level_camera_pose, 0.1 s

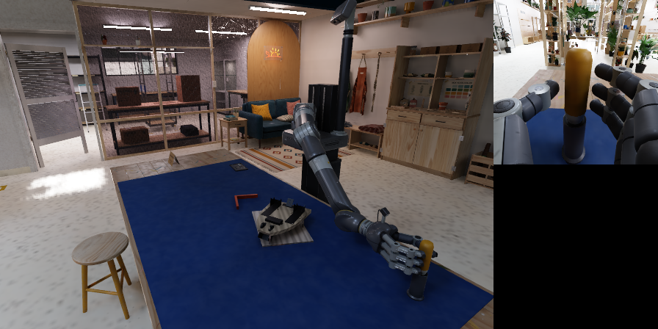R 522 546 682, 51 -2 -86, -86 2 -51, 47, tips 0 -37 176, 30 34 178, 0 34 178, -30 34 178. Base. Camera 690, -1 33 94, 100 2 0
R630636421551498414414502449047t500500500i500500500m500500500r500500500 B500500500

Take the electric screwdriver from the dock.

R630636421551498414414502449033t500513497i500494499m500494499r500493499
